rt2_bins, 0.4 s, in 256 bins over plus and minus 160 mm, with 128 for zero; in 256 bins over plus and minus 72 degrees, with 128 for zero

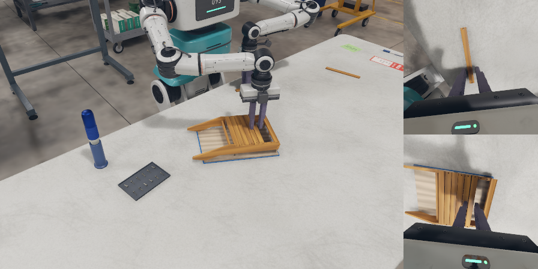R 536 -129 78, 1 0 -100, 50 86 1, 22. L 248 109 28, 0 1 -100, 95 -32 0, 29. Base. Camera 1158 -874 809, -61 48 -63, 62 78 0

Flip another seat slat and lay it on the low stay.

0 128 128 128 128 128 128 212 127 126 117 128 128 127 198 128 128 128
